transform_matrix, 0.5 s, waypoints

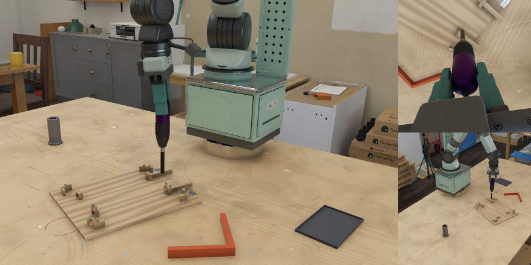R 385 25 231, -7 8 -99, -88 -48 2, 34. Camera 1094 614 485, -78 -53 -33, -57 82 2
matrix: 0.471 -0.880 -0.067 0.385 -0.876 -0.475 0.078 0.025 -0.100 0.022 -0.995 0.231; gripper: 0.034

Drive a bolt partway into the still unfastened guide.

matrix: 0.472 -0.880 -0.059 0.384 -0.876 -0.475 0.084 0.029 -0.102 0.012 -0.995 0.227; gripper: 0.000
